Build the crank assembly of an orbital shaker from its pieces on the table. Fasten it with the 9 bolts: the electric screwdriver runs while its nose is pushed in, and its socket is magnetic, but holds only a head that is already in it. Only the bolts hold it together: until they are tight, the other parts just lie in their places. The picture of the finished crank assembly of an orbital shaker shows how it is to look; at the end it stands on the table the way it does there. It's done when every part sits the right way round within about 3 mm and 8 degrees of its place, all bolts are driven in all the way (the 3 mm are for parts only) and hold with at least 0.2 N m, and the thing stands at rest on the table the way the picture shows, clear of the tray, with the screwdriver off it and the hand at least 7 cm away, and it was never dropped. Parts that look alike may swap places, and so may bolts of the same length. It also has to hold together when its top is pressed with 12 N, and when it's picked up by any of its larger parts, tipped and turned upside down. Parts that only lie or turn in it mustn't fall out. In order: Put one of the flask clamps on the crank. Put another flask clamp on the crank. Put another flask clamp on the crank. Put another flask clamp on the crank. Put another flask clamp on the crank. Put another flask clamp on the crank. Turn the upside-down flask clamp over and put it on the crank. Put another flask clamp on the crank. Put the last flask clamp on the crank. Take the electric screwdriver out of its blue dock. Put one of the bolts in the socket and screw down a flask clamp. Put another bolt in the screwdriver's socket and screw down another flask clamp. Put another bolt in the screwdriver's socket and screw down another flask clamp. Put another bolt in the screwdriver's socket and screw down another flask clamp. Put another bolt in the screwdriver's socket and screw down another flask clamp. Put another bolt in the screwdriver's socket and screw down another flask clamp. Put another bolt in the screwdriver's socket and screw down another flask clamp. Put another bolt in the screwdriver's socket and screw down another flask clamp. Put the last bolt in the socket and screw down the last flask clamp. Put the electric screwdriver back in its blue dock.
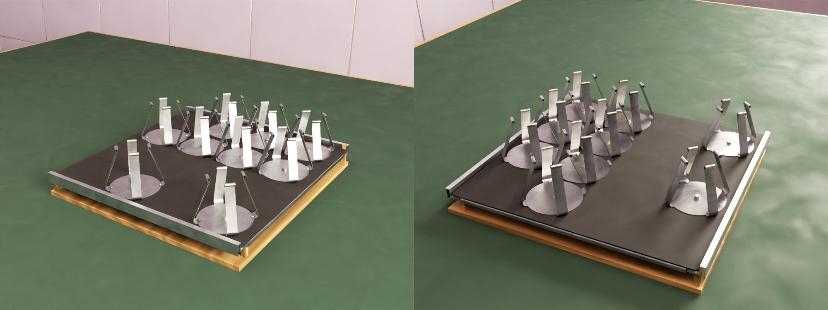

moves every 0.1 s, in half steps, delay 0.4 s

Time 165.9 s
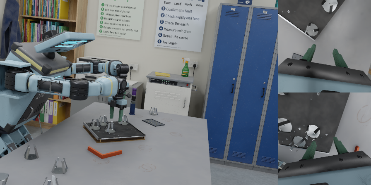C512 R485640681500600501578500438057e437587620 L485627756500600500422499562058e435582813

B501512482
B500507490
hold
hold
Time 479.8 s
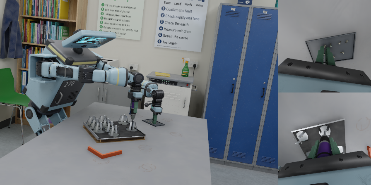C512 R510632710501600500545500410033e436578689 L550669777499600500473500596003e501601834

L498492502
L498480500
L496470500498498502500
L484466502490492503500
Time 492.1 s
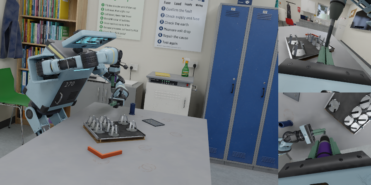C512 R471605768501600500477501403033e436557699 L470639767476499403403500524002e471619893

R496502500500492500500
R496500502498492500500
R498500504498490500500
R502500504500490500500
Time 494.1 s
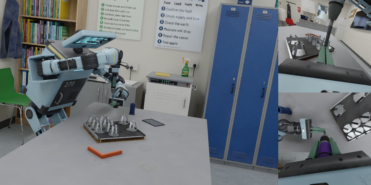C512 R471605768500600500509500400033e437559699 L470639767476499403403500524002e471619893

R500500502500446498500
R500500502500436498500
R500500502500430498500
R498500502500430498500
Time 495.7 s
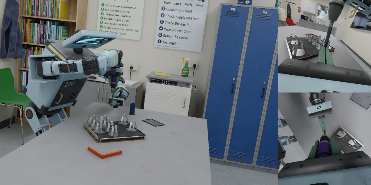C512 R471606768500600500597500477033e438565699 L470639767476499403403500524002e471619893

L500500498500500500507
hold
hold
hold
hold
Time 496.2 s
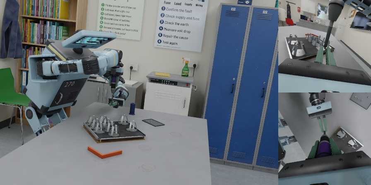C512 R471606768501600501597500477033e438565699 L470639767476499403403500524015e471619893

R500496500
R498492500
R498486500
R500480500
R500480500
R500484500
R500490500
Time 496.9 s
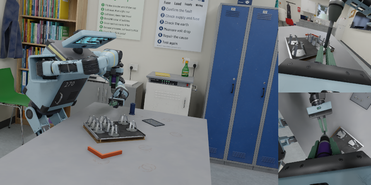C512 R471606768501600501597500476033e438565699 L470639767476499403403500524010e471619893

R502494500
hold
R500498500
hold
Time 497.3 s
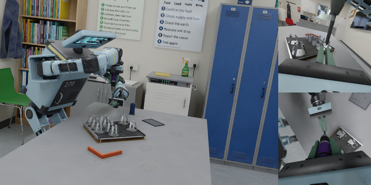C512 R471602768500600501597500476033e438563700 L470639767476499403403500524007e471619893

hold
hold
hold
hold
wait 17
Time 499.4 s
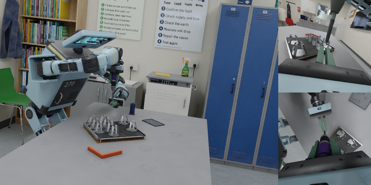C512 R471602768500600501597500476033e438563700 L470639767476499403403500524007e471619893

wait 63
R499498492500502500500e495490493 L499500506
R500500480500506500500e488484482 L501500512e499488508
R505502458500514500500e480478465 L506500521502500498500
R507502436500520500500 L517502530507500493500
R508506416500526500500 L528510533514502485500
R509502406500532500500 L545510527521504476500
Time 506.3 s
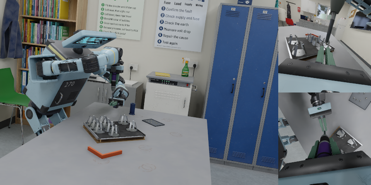C512 R471602768500600501597500476033e438562699 L471639767476499403403500524007e471619894

R510506400500534500500 L558518521528504469500
R509510404498532500500 L563522511532506464500
R507512408498532500500e460504445 L564526507535508462500
R507512406500532500500 L567524512537512460500
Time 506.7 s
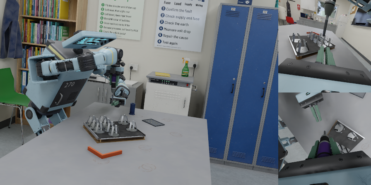C512 R472603755501600501593500463033e433560689 L474640773476506403403505524007e472612898

R507508402500534500500 L569524514539516458500
R508512398500534502500 L567530514541518460500
R510500398500534500500 L571522514541518462500
R506504400500534500500 L571522516540520464500
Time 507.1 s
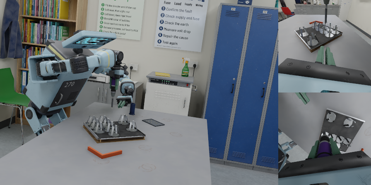C512 R474605734501600500581500441033e424563676 L487645776477533409408523532007e478601896

R505508406498532500500 L572522518540524464500
R509516421498526500500 L574520519542526467500
R509528443500518500500 L574520519542528471500
R504542466500512500500 L575518517541530473500
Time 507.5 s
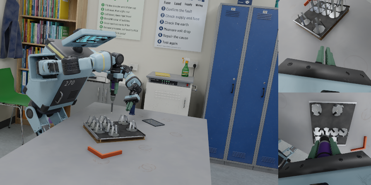C512 R475607713501600501563500422033e415565666 L502650779480564426422536552007e485594889

R500550486 L572516518543532477500
R498554500 L572514518545532479500
R500548504e500516496 L566516518541532481500
R500538502 L559520515536528484500e524492430
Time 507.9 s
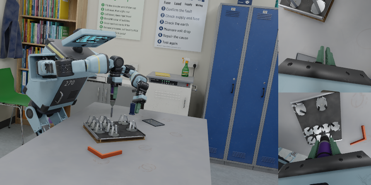C512 R477611695501600500547500412033e409568660 L518655783487587452443533575007e493592878

R500524500 L545524513531522490500
R504508500 L534518506519516492500
R498514500 L513534508512510497500
L506524503
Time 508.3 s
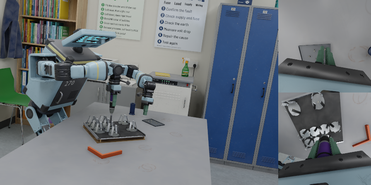C512 R477623694501600500545500410033e408573659 L534658787495599484467514593007e500590863

L500514500
hold
hold
hold
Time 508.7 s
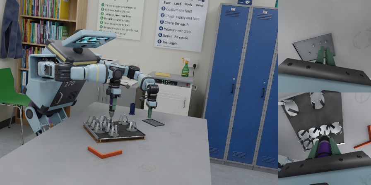C512 R477627694501600500545500410033e408574659 L541663789499600500480499598007e502590853

hold
hold
hold
hold
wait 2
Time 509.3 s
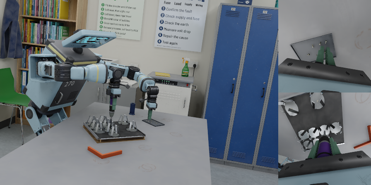C512 R477627694501600500545500410033e408574659 L541665789500600501480499598007e502591852

hold
hold
hold
hold
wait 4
